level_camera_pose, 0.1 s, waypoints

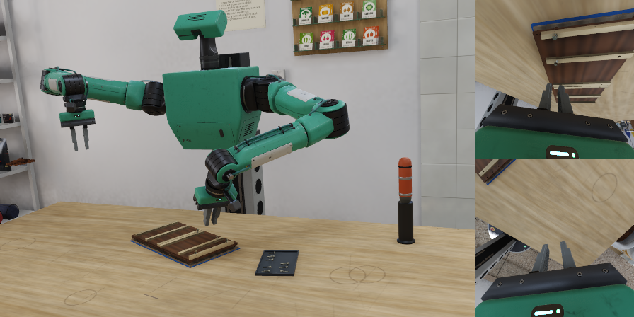R -554 256 1713, 1 100 0, -94 1 -33, 24. L -114 454 1411, -25 85 46, -91 -4 -40, 13. Base. Camera 528, -1 19 98, 100 8 0
R361564678501600500406501467024 L471613603475585546409496460013 B500500500

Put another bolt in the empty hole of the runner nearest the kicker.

R362564678501600500406501466024 L482612592496595531400497497013
